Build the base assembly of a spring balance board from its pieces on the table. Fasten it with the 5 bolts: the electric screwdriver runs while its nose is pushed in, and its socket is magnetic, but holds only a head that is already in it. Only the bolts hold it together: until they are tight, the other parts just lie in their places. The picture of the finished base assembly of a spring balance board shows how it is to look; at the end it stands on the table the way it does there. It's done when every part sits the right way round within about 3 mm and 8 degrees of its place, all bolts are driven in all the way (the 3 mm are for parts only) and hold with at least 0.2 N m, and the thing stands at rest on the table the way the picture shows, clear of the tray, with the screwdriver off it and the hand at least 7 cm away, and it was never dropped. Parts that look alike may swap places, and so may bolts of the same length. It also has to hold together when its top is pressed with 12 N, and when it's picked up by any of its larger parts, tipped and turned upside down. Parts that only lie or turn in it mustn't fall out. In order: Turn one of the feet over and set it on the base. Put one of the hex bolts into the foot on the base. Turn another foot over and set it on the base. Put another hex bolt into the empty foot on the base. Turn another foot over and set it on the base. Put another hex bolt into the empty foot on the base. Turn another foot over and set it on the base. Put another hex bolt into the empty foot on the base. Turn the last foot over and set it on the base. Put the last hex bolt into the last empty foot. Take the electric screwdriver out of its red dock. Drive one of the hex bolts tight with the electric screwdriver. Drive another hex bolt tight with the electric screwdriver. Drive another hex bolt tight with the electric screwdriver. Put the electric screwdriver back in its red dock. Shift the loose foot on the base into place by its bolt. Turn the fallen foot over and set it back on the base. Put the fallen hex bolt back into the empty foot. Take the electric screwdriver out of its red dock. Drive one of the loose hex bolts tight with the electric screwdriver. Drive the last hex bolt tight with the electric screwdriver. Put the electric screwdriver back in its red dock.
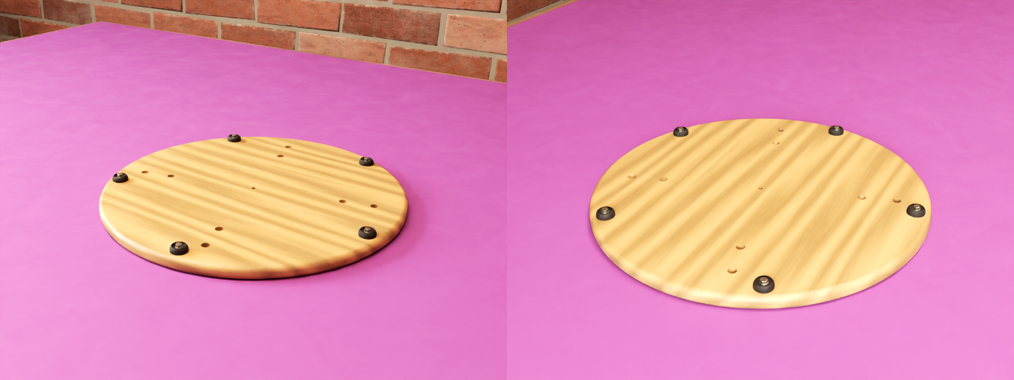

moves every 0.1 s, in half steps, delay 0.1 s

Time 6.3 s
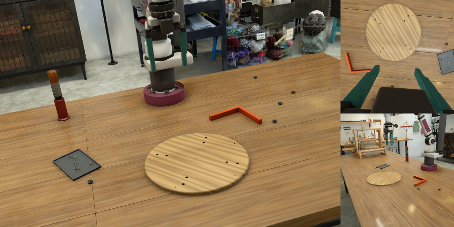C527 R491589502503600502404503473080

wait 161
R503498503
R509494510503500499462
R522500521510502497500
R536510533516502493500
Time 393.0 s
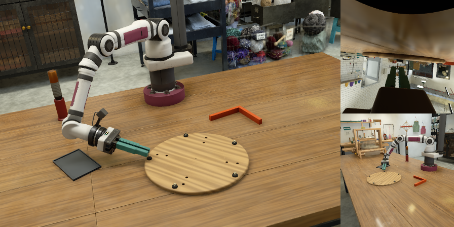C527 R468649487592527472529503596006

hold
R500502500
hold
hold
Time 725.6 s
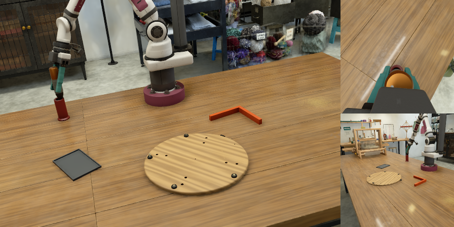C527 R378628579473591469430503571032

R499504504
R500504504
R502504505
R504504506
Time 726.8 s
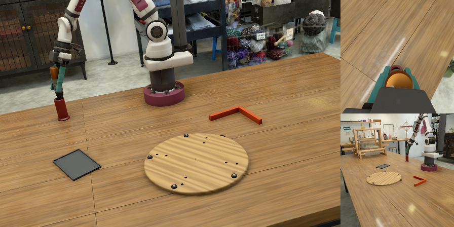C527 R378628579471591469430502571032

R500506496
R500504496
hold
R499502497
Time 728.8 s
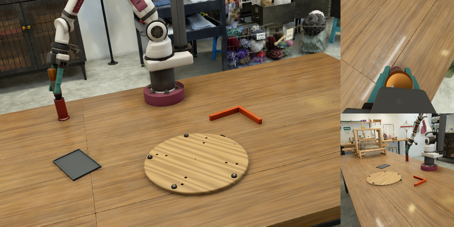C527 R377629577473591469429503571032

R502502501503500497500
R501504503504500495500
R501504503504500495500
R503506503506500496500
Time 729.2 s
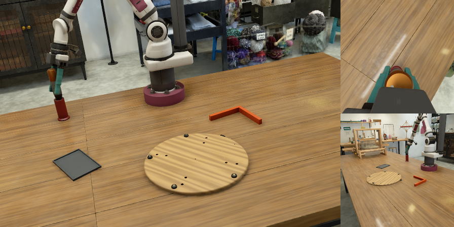C527 R376629577475592471429503571032

R504506501506500496500
R504508501504498495500
R504506501504498495500
R506504502504500495500
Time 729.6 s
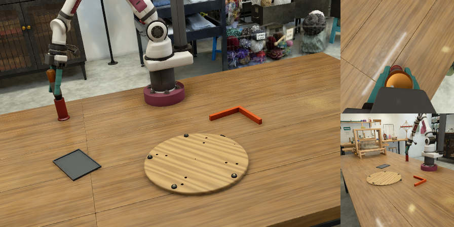C527 R376630577477594473429503570032

R504504501504500495500
R504506501504500495500
R504506501
R504506501503500497500
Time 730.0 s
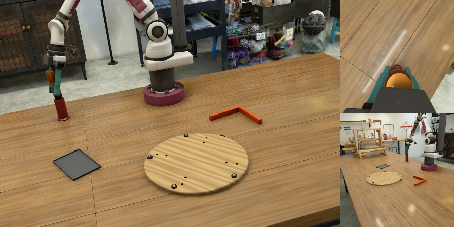C527 R376630577479595475429503571032

R504506501504500495500
R504506501504500495500
R504506501504498495500
hold
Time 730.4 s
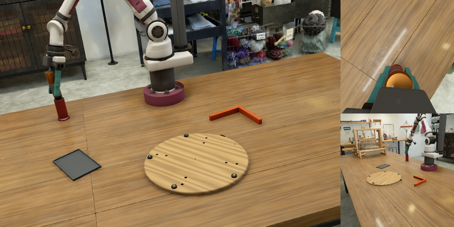C527 R376631577480595477429503571032

R502506501504500495500
hold
R500498500500500500500
hold
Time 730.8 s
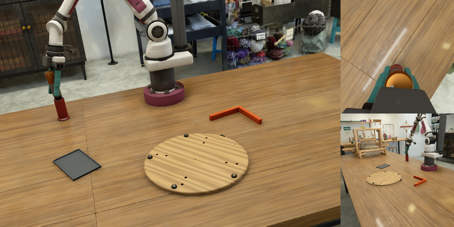C527 R376631577481595477429503570032

hold
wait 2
R500500500500500500520
hold
hold
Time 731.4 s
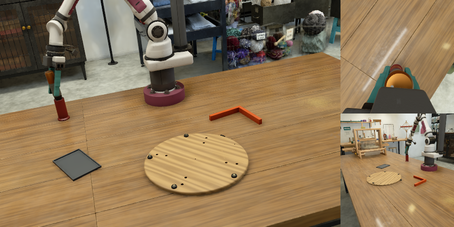C527 R376631577481595477429503570032

hold
hold
hold
R500500500500500500510
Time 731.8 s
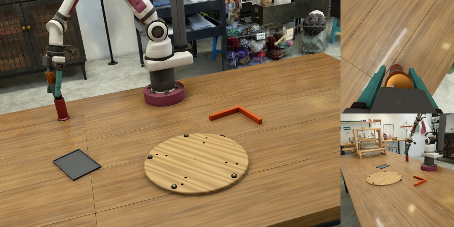C527 R376631577481595477429503570052

R500496500
R500490500
R500478500
R500466500
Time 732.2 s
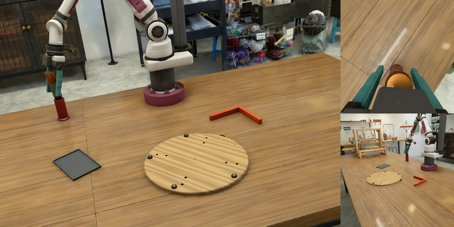C527 R376630577481595477429503570062

R500450500
R500438500
R500432500
R500434500
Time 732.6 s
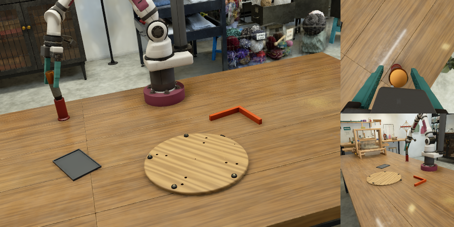C527 R376618577480595477429503570062

R498442499
R498450499
R500462500
R500476500
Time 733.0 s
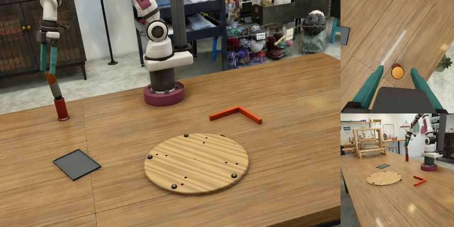C527 R376607576481595477429503570062

R500488500
hold
hold
hold
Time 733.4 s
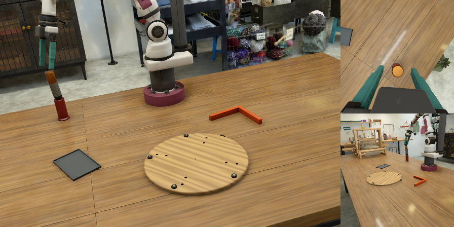C527 R376603576481595476429503570062

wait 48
R501496496
R505488491500498500468
R514484480503498499500
R527484463504498495500
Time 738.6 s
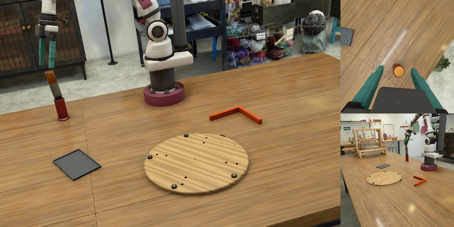C527 R377602575481595476428503570062

R542488446505496493500
R556494432507494494500
R567502425507494492500
R573508423508494490500
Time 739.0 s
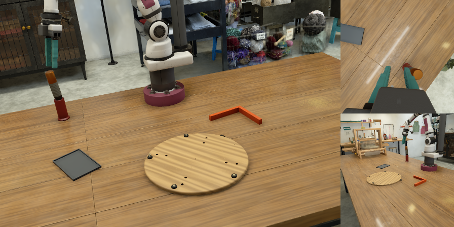C527 R387600563485597481426502568030

R576516426506494490500
R576522431505496491500
R578524431504496491500
R580528430504496489500
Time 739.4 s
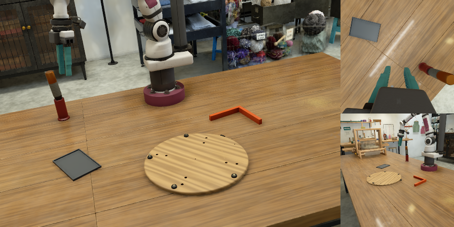C527 R403603547491599487424502565030

R579534434503498486500
R578538436503500486500
R576542437502502488500
R574546436502502488500
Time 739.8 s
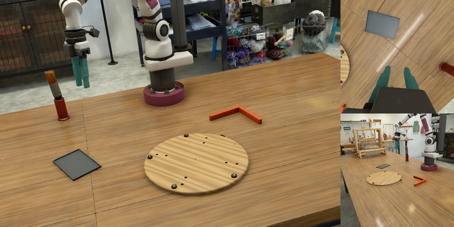C527 R422612532500600491425506565030

R571548433502502488500
R570550430504504491500
R570552430503504493500
R570554430503504493500
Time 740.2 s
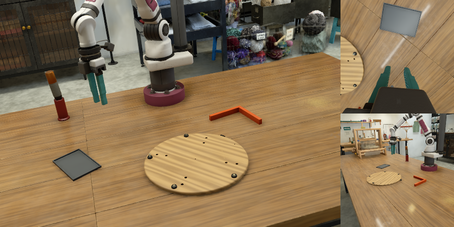C527 R436622517506600495427507567030

R568552430502504494500
R568552434501504498500
R570552435500504500500
R574552436502502501500
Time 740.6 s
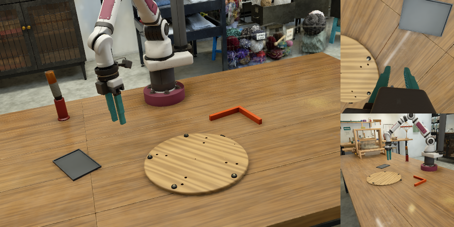C527 R449632505507600498429506570030

R572552442501500503500
R564552450499500504500
R552544460
R541538471497500501500
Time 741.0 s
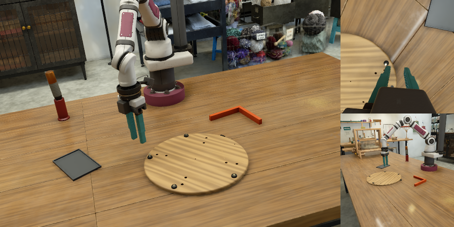C527 R464643494504600500429503570030

R529530479497500501500
R518522488497500501500
R508514495
hold
